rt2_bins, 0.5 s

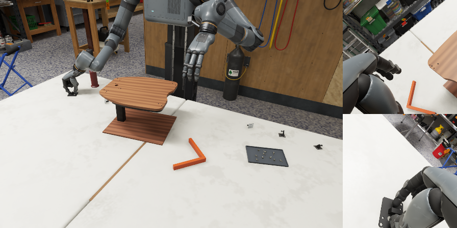R 473 -402 778, 0 -1 -100, 21 -98 0, 5, tips 17 31 123, 25 61 125, 6 44 75, -13 40 67. L 511 325 1066, 0 0 -100, -100 0 0, 96, tips 17 13 122, 29 -106 123, 6 -107 125, -18 -107 121. Base. Camera 1301 622 1406, -76 -37 -54, -45 89 2

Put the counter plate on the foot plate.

0 128 128 129 128 128 128 255 128 132 128 127 125 128 128 128 128 128 128 128 128 128 128 128 128 128 0 128 128 128 128 128 128 128 128 128 128 128 128 128 128 128
